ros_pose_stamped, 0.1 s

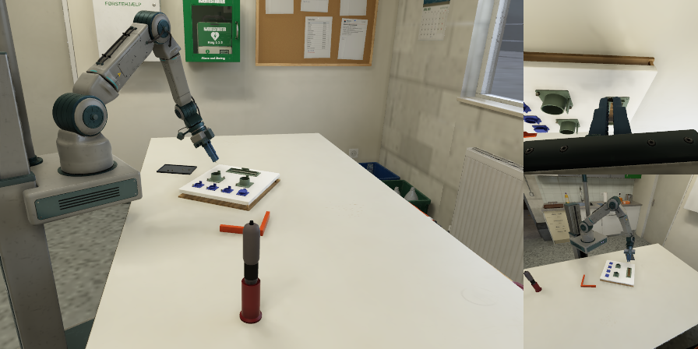R 571 96 83, 31 -41 -86, 80 61 0, 6. Base. Camera -253 -1186 569, 60 72 -34, 77 -64 2
pose: {position: {x: 0.5712, y: 0.0965, z: 0.0834}, orientation: {x: 0.428, y: 0.863, z: -0.118, w: 0.241}}
gripper: {position: 0.0061}
base: {forward: 0.0000, left: 0.0000, turn_left: 0.000}

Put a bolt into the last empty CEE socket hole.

pose: {position: {x: 0.5868, y: 0.0482, z: 0.0910}, orientation: {x: 0.436, y: 0.882, z: -0.079, w: 0.161}}
gripper: {position: 0.0000}
